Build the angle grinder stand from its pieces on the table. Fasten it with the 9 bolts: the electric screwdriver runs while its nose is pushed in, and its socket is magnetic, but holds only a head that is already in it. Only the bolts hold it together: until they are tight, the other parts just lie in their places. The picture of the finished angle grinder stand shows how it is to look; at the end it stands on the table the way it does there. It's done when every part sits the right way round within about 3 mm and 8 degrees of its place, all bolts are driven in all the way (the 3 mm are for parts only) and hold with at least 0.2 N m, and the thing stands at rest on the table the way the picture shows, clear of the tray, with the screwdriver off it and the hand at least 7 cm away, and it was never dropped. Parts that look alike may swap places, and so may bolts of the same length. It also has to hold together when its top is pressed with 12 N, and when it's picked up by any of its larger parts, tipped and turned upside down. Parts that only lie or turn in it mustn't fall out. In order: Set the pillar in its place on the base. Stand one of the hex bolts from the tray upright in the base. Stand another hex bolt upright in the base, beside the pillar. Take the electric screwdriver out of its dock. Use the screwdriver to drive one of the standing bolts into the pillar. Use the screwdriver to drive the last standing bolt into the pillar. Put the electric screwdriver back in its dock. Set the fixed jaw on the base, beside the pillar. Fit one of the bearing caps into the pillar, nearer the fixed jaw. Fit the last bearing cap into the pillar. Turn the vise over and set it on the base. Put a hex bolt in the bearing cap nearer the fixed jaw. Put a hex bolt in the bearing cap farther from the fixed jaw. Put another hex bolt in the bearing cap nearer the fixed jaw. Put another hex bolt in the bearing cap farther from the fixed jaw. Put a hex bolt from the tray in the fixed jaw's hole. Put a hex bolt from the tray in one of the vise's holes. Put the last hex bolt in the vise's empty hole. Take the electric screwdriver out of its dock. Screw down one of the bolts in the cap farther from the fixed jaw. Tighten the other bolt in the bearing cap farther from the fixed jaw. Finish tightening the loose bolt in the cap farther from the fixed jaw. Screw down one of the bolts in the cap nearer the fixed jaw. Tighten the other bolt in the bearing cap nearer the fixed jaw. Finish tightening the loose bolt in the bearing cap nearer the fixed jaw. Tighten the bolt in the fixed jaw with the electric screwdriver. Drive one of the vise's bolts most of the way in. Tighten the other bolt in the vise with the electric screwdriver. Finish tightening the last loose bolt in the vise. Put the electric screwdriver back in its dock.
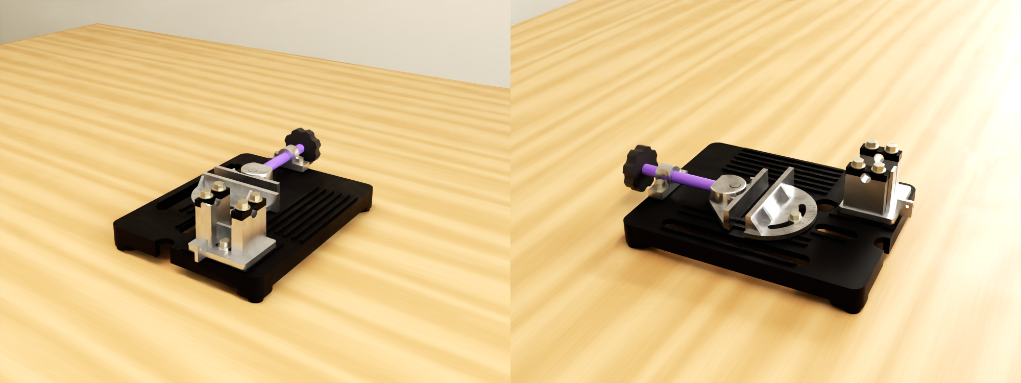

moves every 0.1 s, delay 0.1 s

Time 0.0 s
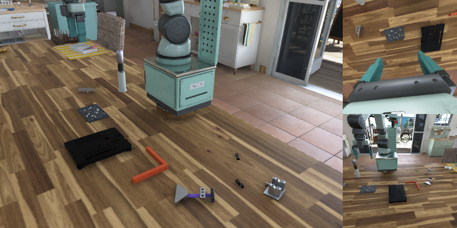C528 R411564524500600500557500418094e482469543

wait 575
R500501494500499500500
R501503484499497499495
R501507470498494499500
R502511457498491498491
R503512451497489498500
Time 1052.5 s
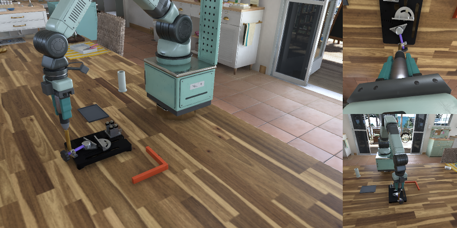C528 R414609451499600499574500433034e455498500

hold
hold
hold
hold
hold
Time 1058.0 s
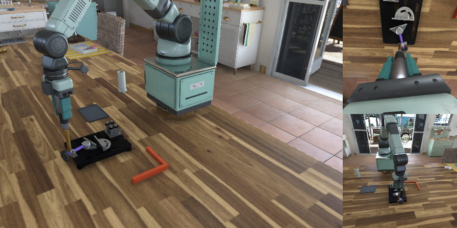C528 R414609451499600499574500433034e455498500

hold
hold
hold
hold
hold
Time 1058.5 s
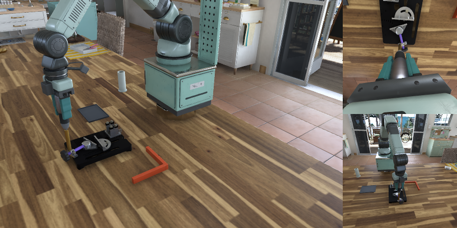C528 R414609451499600499574500433034e455498500

hold
hold
hold
hold
hold
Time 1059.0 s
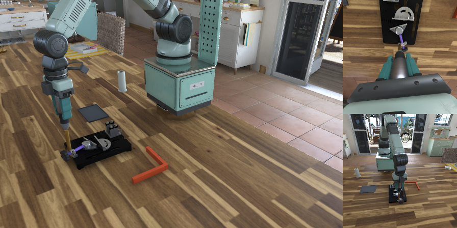C528 R414609451499600499574500433034e455498500

hold
hold
hold
hold
hold
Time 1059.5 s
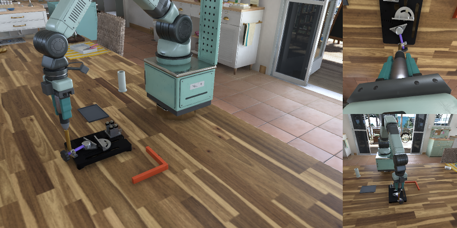C528 R414609451499600499574500433034e455498500

hold
hold
hold
hold
hold
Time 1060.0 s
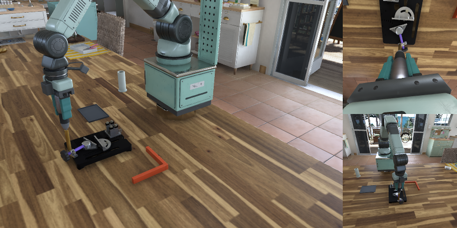C528 R414609451499600499574500433034e455498500

hold
hold
hold
hold
hold
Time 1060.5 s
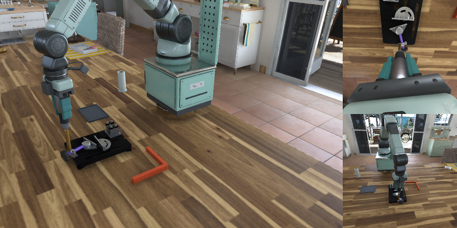C528 R414609451499600499574500433034e455498500

hold
hold
hold
hold
hold
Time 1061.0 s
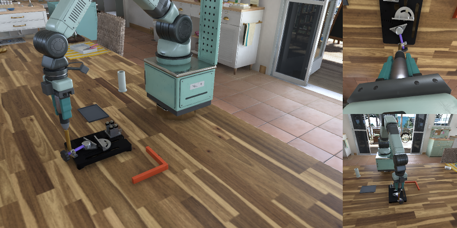C528 R414609451499600499574500433034e455498500

hold
hold
hold
hold
hold
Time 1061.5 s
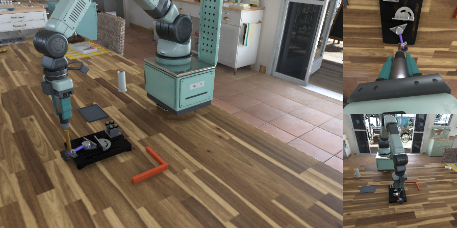C528 R414609451499600499574500433034e455498500

R502504501
R502502501
R502500501
R502498501
R502498501
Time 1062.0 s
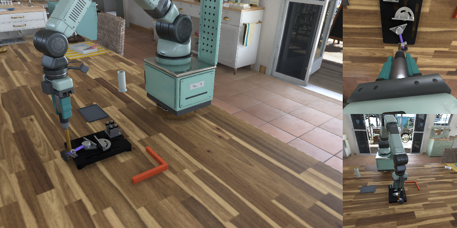C528 R414608451499600499574500433034e456498500

R502499501
hold
hold
R501499500
hold
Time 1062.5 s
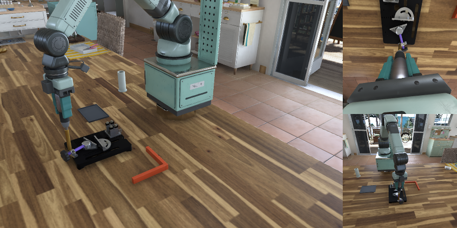C528 R414608451498600499574500433034e456497500

hold
hold
hold
hold
hold
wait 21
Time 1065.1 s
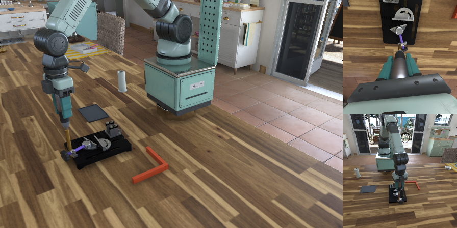C528 R414608451499600499574500433034e456498500

hold
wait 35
R501498500
R501497500
R501497500
hold
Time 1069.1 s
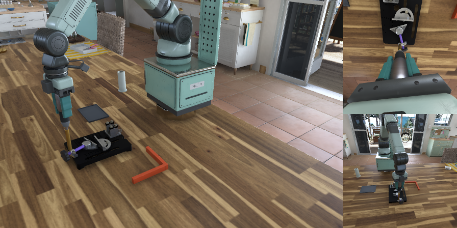C528 R414607451499600499574500433034e456497500

R500499501
hold
R501499501
R501499501
hold
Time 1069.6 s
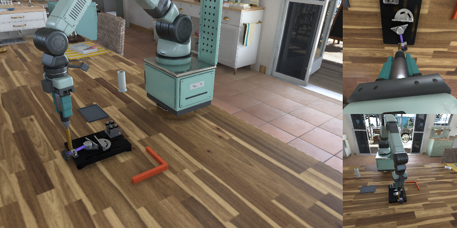C528 R415607451499600499574500433034e456497500

hold
hold
hold
hold
hold
hold
